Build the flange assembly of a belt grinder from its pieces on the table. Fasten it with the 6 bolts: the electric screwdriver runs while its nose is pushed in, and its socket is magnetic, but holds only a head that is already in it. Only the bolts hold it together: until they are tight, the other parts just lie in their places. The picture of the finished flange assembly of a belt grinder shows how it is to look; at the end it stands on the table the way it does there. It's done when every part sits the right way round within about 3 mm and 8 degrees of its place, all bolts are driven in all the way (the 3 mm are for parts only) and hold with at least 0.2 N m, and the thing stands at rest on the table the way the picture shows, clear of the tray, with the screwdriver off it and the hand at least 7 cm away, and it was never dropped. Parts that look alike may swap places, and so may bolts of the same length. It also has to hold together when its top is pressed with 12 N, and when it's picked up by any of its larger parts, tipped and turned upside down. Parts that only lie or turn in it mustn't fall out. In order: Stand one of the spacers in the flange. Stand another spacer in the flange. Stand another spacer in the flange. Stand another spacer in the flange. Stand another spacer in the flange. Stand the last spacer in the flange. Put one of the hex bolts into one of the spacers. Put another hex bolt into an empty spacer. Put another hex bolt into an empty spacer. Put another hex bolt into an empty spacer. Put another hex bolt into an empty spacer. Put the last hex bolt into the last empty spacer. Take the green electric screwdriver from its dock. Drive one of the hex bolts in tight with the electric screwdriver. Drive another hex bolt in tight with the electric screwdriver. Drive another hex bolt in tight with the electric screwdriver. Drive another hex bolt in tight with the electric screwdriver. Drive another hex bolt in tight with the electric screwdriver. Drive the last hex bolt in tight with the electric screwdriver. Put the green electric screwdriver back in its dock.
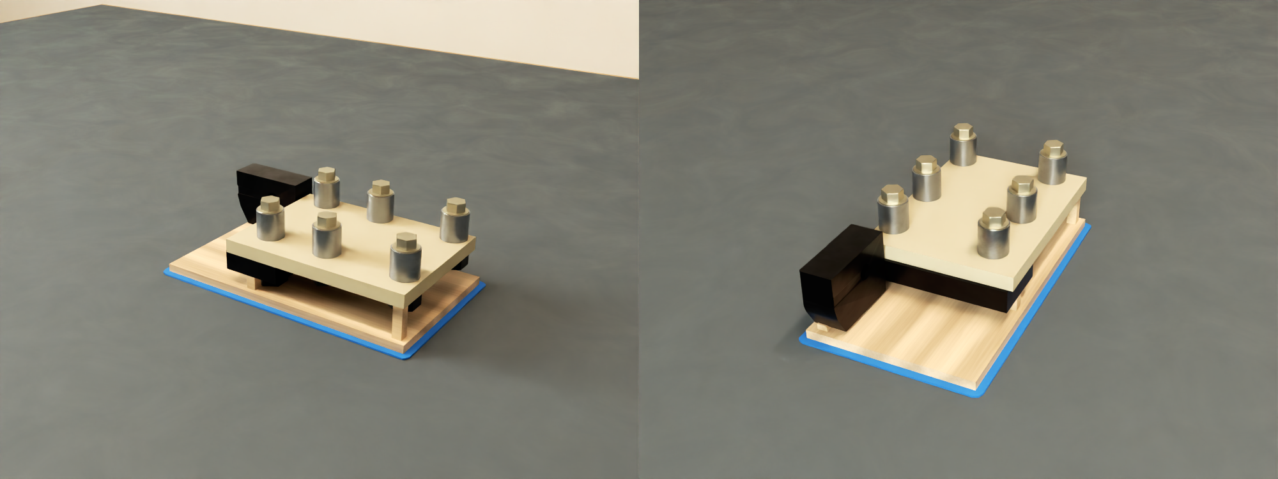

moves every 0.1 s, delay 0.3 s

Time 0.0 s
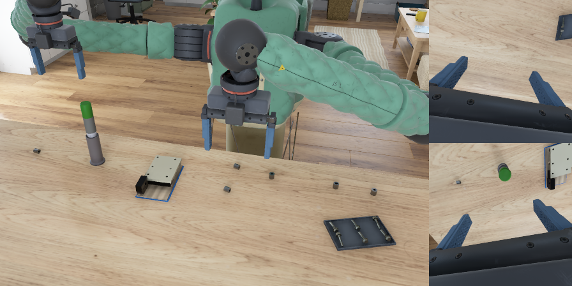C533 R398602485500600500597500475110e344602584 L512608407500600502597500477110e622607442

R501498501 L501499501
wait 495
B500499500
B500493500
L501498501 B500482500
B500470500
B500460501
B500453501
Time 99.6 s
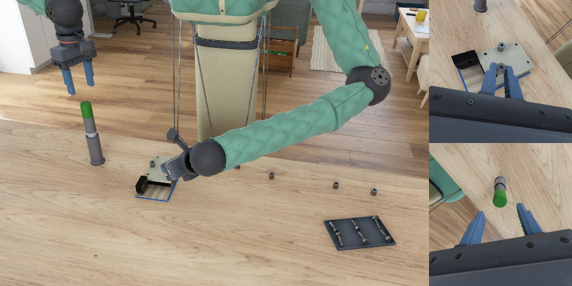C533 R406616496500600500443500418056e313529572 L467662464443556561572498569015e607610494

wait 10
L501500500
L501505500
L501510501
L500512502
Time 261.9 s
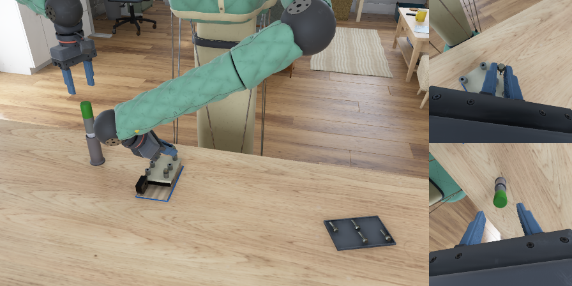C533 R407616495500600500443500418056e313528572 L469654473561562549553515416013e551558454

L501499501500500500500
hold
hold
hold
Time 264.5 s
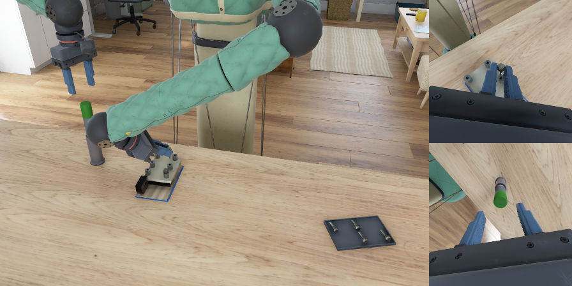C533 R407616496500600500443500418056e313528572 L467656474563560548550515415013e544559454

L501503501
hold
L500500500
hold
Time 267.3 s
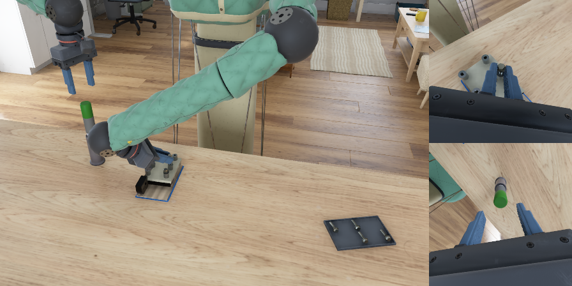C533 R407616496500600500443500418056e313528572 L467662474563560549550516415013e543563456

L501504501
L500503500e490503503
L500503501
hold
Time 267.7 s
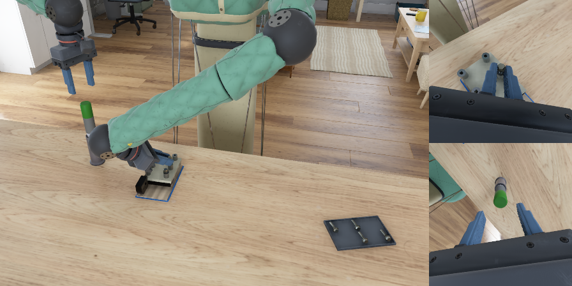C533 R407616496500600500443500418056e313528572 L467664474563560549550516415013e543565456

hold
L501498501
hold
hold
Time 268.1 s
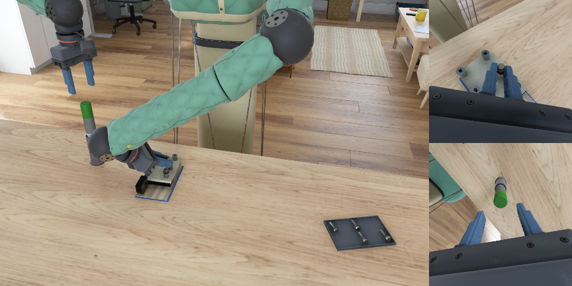C533 R407616496500600500443500418056e313528572 L466665474564560549550516415013e541565457

hold
hold
hold
hold
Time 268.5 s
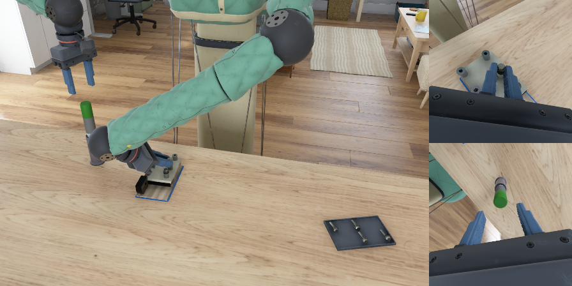C533 R407616495500600500443500418056e313528572 L466665474563560549550516415013e541565457

hold
hold
hold
hold
hold
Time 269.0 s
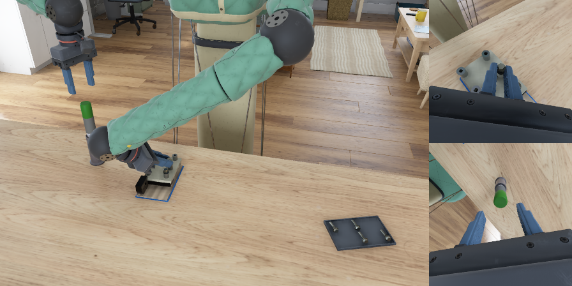C533 R407616496500600500443500418056e313528572 L466665474563560549550516415013e541565457

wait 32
L502499501500500500515
L502499501500500500509
hold
hold
hold
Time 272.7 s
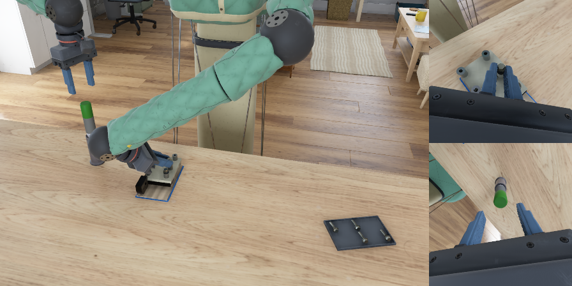C533 R407616496500600500443500418056e313528572 L466665474563560549550516415013e542565457

hold
L500497500
L499494499
L500490497
L502486494499502501500
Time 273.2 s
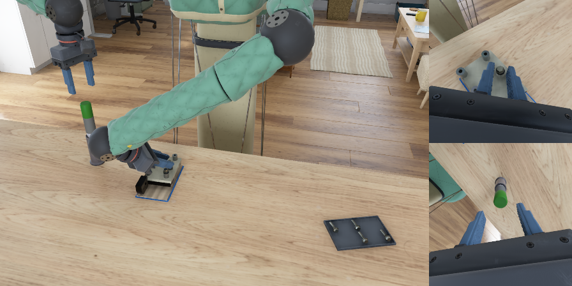C533 R407616496500600500443500418056e313528572 L466665474563560549550516415022e542565457

L508484491498505503503
L517487488497508506500
L525491486496510508500
L532494483495512509496e526481492
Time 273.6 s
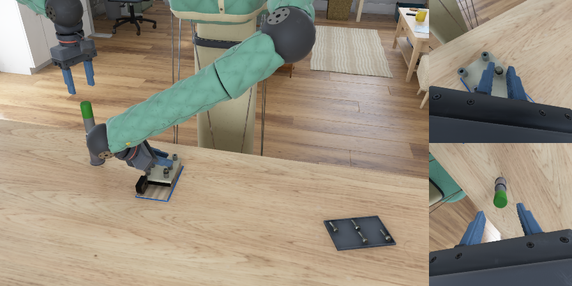C533 R407616495500600500443500418056e313528572 L466662472564561548550515415022e542563456

L535496483495513510500
L536496483495514510500
L536496484496514510500
L537495483497514511500e539482497
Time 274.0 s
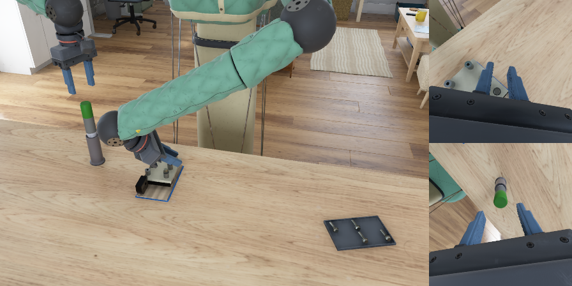C533 R407616495500600500443500418056e313528572 L475658467563570535535515408021e553555452

L538496484498514511500
L537497484498514511500
L536499485499514511500
L537500484499514512500e544488506
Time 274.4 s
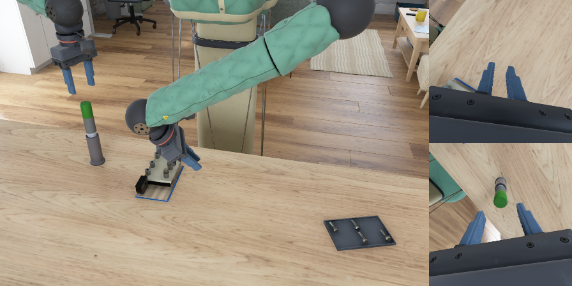C533 R407616496500600500443500418056e313528572 L490657460557580519514513402021e570547451

L536500483500514512500
L535499483500514511500
L534499484501514511500
L534500484502514511500
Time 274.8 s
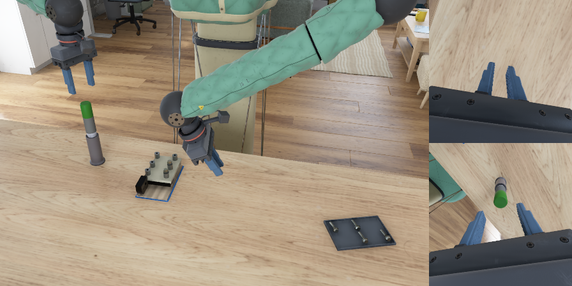C533 R407616496500600500443500418056e313528572 L505656453545589507492511401021e590540452

L534501484503514511500e543493516
L535501485503515511500
L535500485503515511500
L535501485504514511500
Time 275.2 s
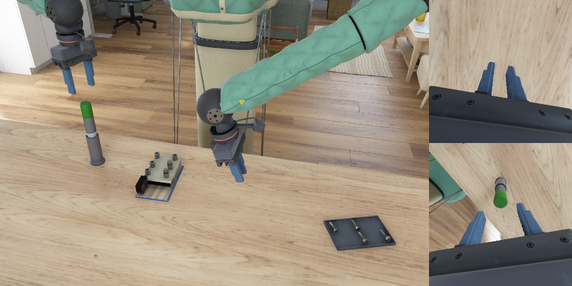C533 R407616496500600500443500418056e313528572 L519656446531595500470510405021e610536458

L534500483505514510500e532496518
L535499482505514510500
L533498483506515510500
L534500483507515510500
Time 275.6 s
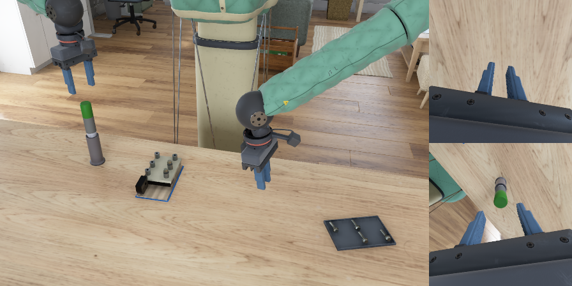C533 R407616496500600500443500418056e313527572 L533657440516599500450508414021e629533467

L534502483507515509500e516501512
L534501483507514508500
L533500484507515508500
L533502486508515508500
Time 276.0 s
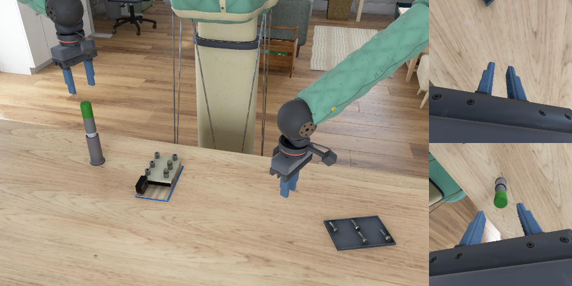C533 R407616495500600500443500418056e313527572 L548657433502600507432506427021e642531476

L533505487509515507500
L533507486509515506500e494512496
L535510485510516506500
L536509483510516506500
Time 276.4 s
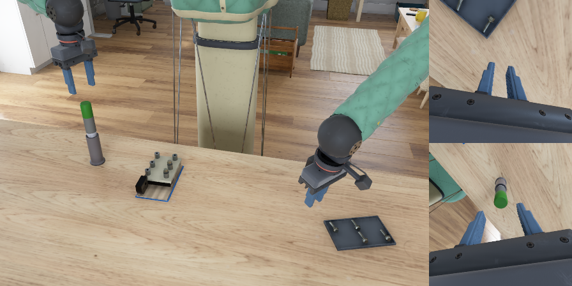C533 R407616495500600500443500418056e313527572 L562658426493598518417504444021e649532481

L536509483510515505500e481517488
L534511484510514504500
L530510485508513503500
L524509489507511502500
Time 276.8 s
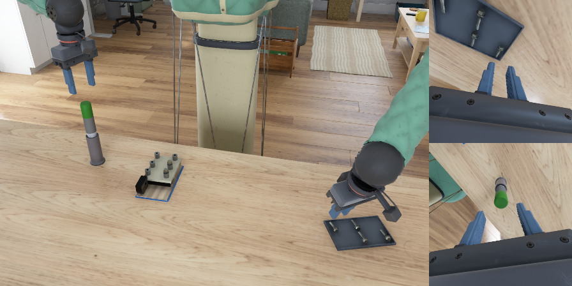C533 R407616495500600500443500418056e313528572 L577662419489593534407502464021e648537481

L517505493505508501500
L508503497502505500500
L504501499
Le488504492
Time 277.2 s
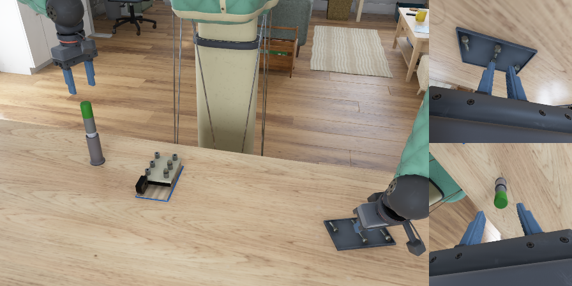C533 R407616495500600500443500418056e313528572 L590666413492588547402500482021e641543477

hold
L499498501500500500500
hold
L500498501
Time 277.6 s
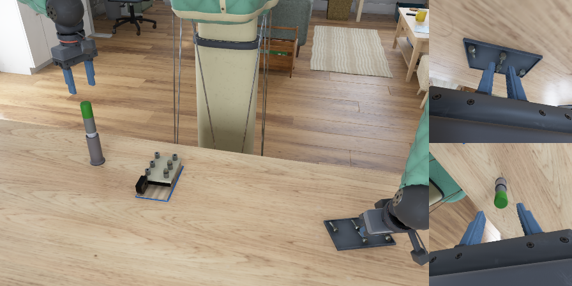C533 R407616495500600500443500418056e313528572 L593668412494587550401500486021e639545476

hold
hold
hold
hold
hold
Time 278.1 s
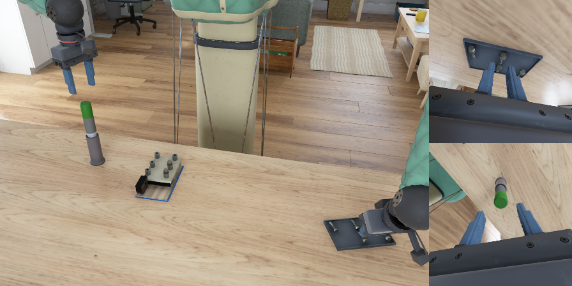C533 R407616495500600500443500418056e313528572 L593668412494587550401500486021e639544476

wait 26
L499502502
L499508504
L498513506
L498516506
L498514505
L500508503
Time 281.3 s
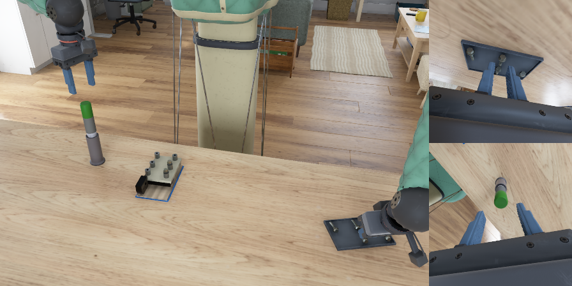C533 R407616495500600500443500418056e313528572 L592670412494587550401500486021e638545476

hold
hold
L500498501500500500493
hold
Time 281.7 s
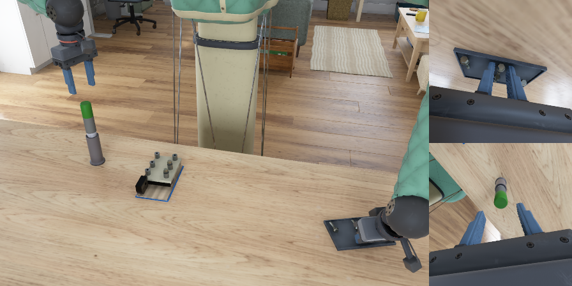C533 R407616495500600500443500418056e313528572 L592676413494586550401500486021e637549476

hold
L500499501500500500494
hold
L500499501500500500495
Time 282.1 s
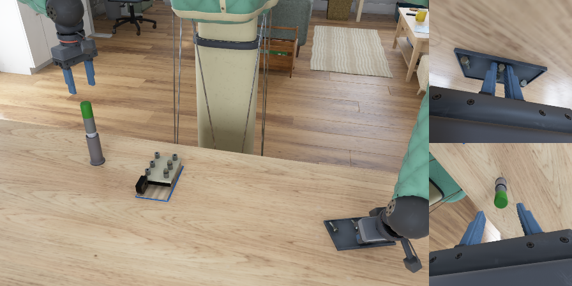C533 R407616495500600500443500418056e313528572 L592676413493586550401500486014e637549476

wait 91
L500498502
L500495502
L499490502e495497495
L495484504498501499500
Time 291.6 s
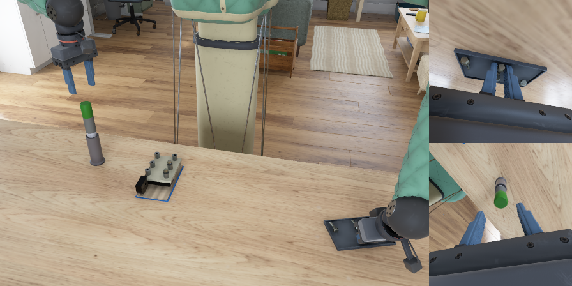C533 R407616495500600500443500418056e313528572 L592676413493586550401500486014e637549476

L489480508496501499500
L478477514493501499500
L467477520490502499500
L460476526487503499500e510480504
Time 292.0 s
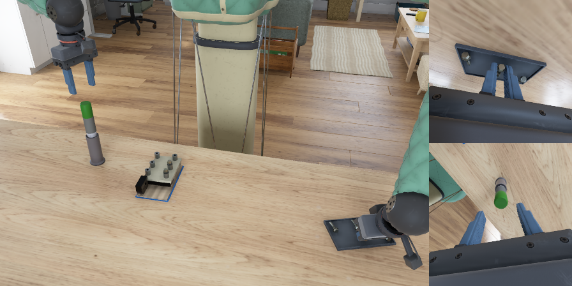C533 R407616495500600500443500418056e313528572 L591673414494587549401501487014e638546476

L457475530486503499500
L457476529486502499500
L459479527486502499500e502488499
L458484525485503499500
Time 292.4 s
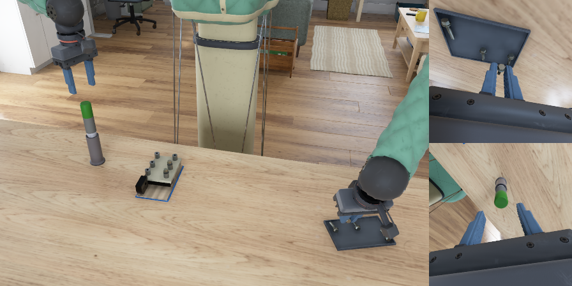C533 R407615496500600500443500418056e313528572 L579664421497593537401501490014e645538480

L455489527485503499500
L454492529484503499500
L454494531484503500500e482502487
L454496530484503500500
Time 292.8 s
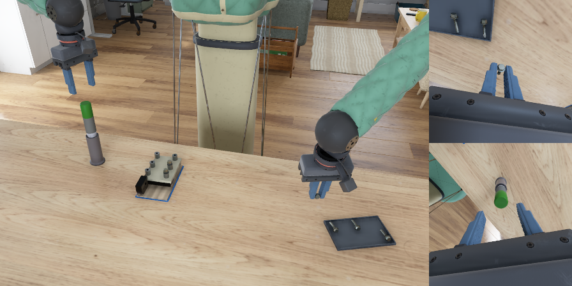C533 R407616496500600500443500418056e313529572 L562656433500599516400501493014e649531481

L455496529484503500500
L453498531484503500500
L452494531483504500500
L453495530484504500500e462520478
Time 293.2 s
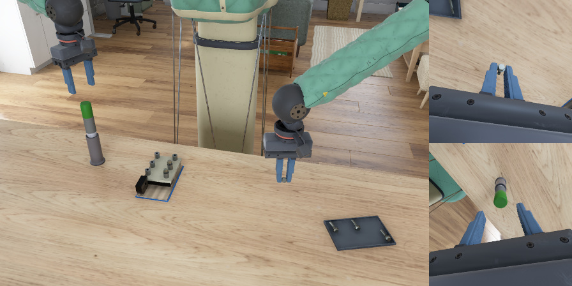C533 R407615495500600500443500418056e313527572 L542654444502600494400501497014e644531477

L452495531484503501500
L451496530484503501500
L451495529484503501500e446527479
L451496529483504501500
